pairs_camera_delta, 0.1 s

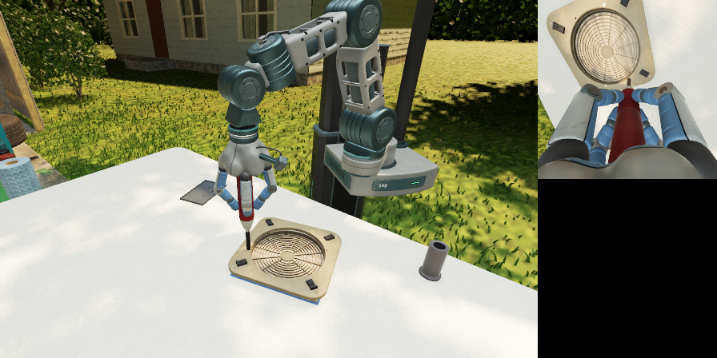R -49 56 657, 1 87 50, -100 4 -6, 27, tips 0 -20 156, 23 0 156, 0 25 156, -23 0 157. Base. Camera 523, 0 -88 -47

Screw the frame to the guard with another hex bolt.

position x=+0 y=+2 z=+2 rotation rx=+0.2 ry=+0.1 rz=+0.0 grip=-15 thumb thumb_x=+1 thumb_y=+22 thumb_z=-12 index index_x=-38 index_y=-5 index_z=-25 middle middle_x=+2 middle_y=-34 middle_z=-21 ring ring_x=+40 ring_y=-5 ring_z=-29 | base forward=+0 left=+0 turn_left=+0.0
